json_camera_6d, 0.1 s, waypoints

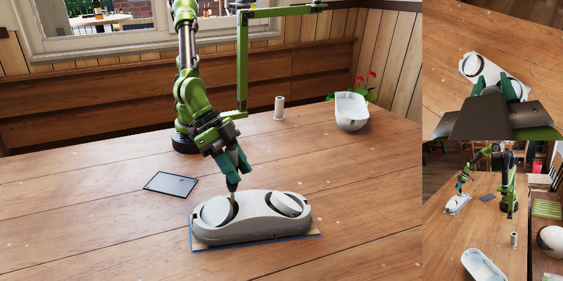R 65 74 660, 52 85 5, -62 41 -67, 35. Camera 556, -5 -87 -49
{"arm": {"position": [0.065, 0.074, 0.660], "rotation": [0.589, -0.319, -0.742, -0.618, 0.415, -0.668], "gripper": 0.035}}

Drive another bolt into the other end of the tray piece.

{"arm": {"position": [0.066, 0.073, 0.659], "rotation": [0.584, -0.320, -0.746, -0.618, 0.421, -0.664], "gripper": 0.000}}
